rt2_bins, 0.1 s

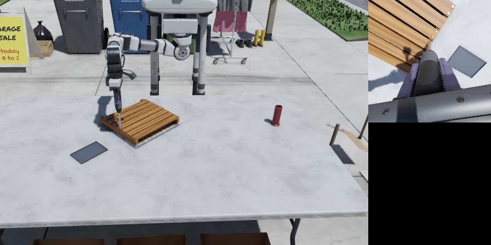R 723 -320 980, 0 0 -100, 100 -3 0, 34. Base. Camera 2082 -106 1727, -84 7 -54, 6 100 2

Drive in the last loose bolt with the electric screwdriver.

0 128 128 128 128 128 128 208 128 128 128
